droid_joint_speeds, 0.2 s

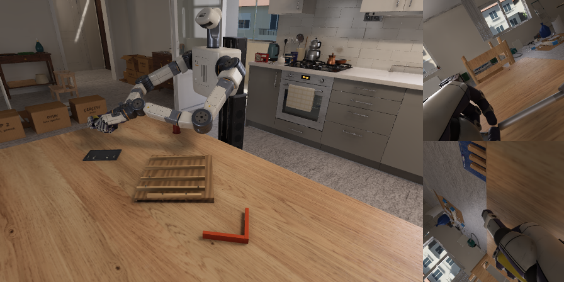R joints 63 22 -87 73 -13 -71 -91, 763 -178 105, 90 -20 39, 33 -27 -90, 0, tips 68 93 80, 22 46 86, 5 42 82, -11 40 79, -29 46 76. L joints 49 18 -56 84 1 -52 65, 723 26 72, 46 -22 -86, -88 -1 -47, 0, tips 18 -38 107, 20 -55 108, 7 -45 63, -10 -43 56, -22 -41 51. Torso joints 610. Base. Camera 917 1240 564, -52 -74 -43, -82 57 1

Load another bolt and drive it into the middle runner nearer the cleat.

[0.00, 0.00, 0.00, 0.00, 0.00, 0.00, 0.00, 1.00, 0.000, 0.000, 0.000, 0.000, 0.000, 0.000, 0.000, 0.000, 0.000, 0.000, 0.000, 0.000, 0.000, 0.000, 0.000, 0.00, 0.08, 0.03, 0.18, 0.07, -0.11, -0.04, 0.91, -0.001, 0.032, 0.005, -0.004, -0.024, -0.001, 0.000, 0.005, 0.030, 0.001, 0.011, 0.030, 0.003, 0.010, 0.025, 0.000, 0.000, 0.000, 0.00]
